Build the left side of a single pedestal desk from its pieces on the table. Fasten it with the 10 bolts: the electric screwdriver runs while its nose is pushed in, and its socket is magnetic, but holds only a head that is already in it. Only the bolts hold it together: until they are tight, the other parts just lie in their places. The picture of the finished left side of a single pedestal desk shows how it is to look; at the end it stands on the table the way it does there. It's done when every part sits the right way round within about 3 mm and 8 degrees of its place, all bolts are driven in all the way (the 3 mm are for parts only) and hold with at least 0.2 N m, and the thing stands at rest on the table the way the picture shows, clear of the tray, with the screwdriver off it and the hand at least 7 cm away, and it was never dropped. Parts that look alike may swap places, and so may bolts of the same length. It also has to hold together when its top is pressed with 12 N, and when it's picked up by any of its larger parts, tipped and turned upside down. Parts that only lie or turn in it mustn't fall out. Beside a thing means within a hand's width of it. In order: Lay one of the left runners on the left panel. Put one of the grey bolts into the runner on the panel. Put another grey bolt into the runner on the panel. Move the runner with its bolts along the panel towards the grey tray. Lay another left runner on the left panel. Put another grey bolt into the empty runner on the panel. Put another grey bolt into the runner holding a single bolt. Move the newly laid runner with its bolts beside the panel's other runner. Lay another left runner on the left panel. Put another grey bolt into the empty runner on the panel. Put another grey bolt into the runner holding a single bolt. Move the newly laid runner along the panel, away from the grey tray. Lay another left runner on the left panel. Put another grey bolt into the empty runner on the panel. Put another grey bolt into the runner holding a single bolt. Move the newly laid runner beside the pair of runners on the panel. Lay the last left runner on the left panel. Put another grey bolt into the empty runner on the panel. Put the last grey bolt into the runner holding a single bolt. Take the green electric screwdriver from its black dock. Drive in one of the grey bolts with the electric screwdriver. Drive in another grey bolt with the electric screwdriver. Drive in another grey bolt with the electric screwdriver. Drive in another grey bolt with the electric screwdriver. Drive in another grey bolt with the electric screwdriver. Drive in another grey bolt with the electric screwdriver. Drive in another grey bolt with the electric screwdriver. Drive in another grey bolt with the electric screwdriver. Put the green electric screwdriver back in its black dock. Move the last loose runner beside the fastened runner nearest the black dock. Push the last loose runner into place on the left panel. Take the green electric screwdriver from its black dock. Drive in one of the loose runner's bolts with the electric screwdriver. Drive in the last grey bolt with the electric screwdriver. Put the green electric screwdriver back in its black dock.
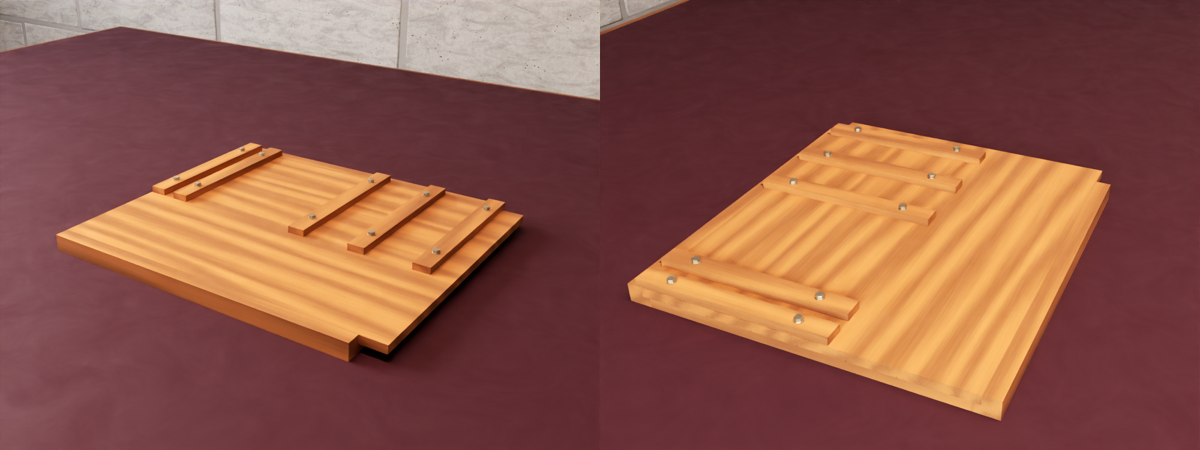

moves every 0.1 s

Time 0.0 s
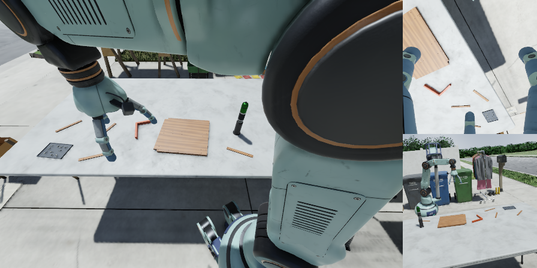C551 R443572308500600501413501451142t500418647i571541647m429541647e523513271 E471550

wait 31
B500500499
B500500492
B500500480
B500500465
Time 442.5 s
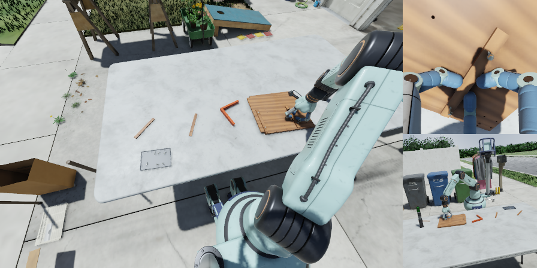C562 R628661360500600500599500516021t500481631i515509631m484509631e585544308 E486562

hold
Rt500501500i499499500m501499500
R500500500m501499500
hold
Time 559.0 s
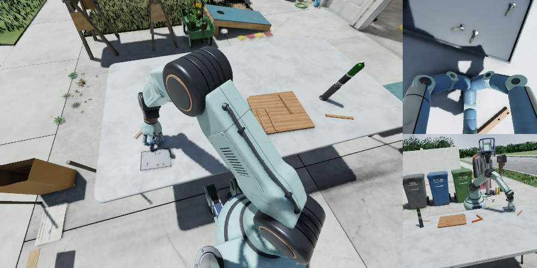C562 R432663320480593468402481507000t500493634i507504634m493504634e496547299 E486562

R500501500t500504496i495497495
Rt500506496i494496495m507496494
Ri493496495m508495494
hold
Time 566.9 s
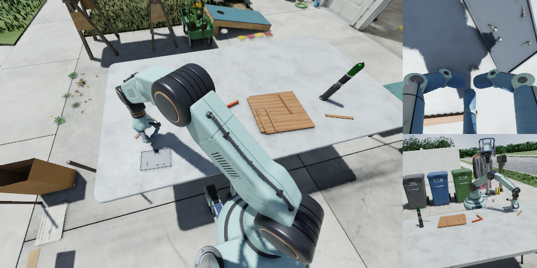C562 R430657323504595468421484441013t500485633i512507633m487507633e488555298 E486562

R500499498504495503500
R500498496509489504500
R501498493513483505500
R501498491516480506500
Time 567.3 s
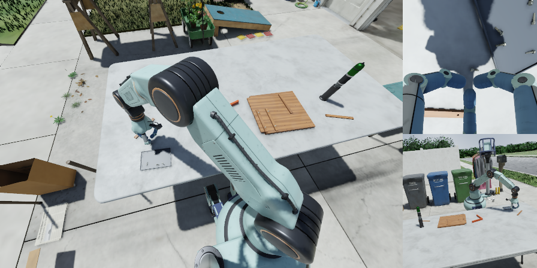C562 R430657322503598480432487428013t500485633i512507633m487507633e490548293 E486562

R502499492516480505500
R502500494513484503500
R501501496508490502500
R500501498504495501500
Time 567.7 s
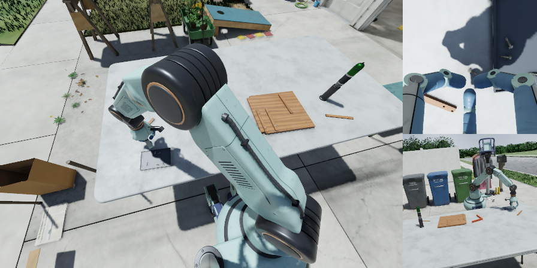C562 R431656319499600499452499412013t500485633i512507633m487507633e492540288 E486562

hold
hold
hold
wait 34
R500502500500499500500
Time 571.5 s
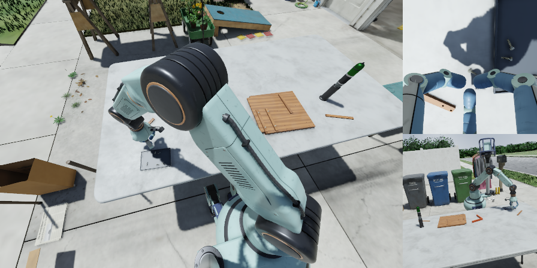C562 R431657319499600500454500411013t500485633i512507633m487507633e492540287 E486562

R502506500500497500500
R503510500500495500500
R503513501500495500500
R503515501500495500500
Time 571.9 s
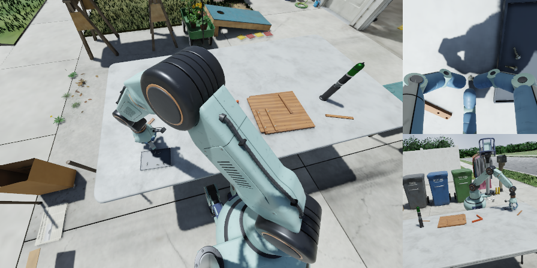C562 R432661319499600500460500408013t500485633i512507633m487507633e491542288 E486562

R502512500
R501507499
R500503499
R500501500
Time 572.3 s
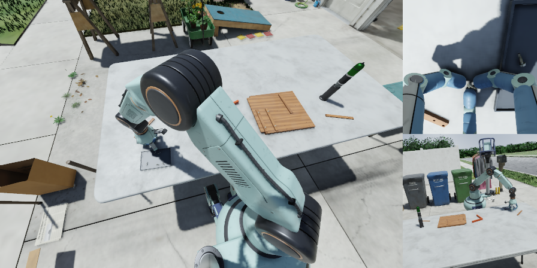C562 R432664319499600500461500408013t500485633i512507633m487507633e490543289 E486562

hold
hold
hold
hold
hold
hold
hold
R500501500
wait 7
Ri501501500
Rt500505500i496498500m504498500
hold
R500501500t500505500m504498500
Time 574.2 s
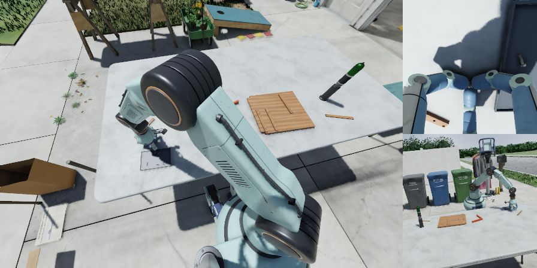C562 R432664319499600500461500408005t500490633i509506633m490505633e490543289 E486562

Rt500505500i496497500m504498500
Rt500505500i496497500m504498500
Rt500500499i499500499m501499499
R500502500t500501498i497498497m504498497
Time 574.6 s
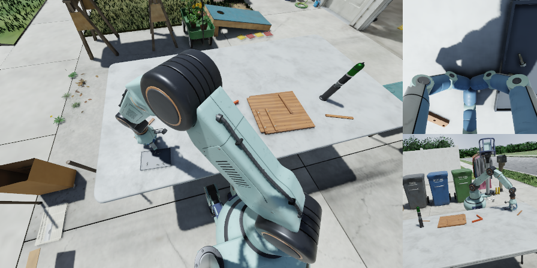C562 R432664319499600500461500408002t500492633i508505633m492505633e490543289 E486562

Rt500502497i496498496m505497496
R500502500m504498497
hold
hold
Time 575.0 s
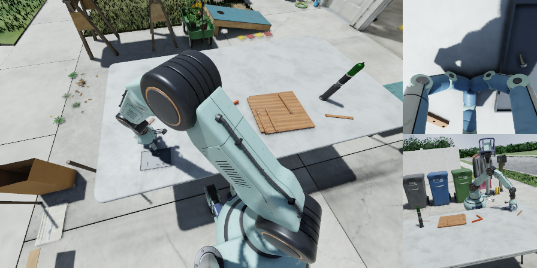C562 R432664319499600500461500408000t500492632i507504631m493504631e490543289 E486562

hold
Ri497499499
hold
Ri497498499m504498498
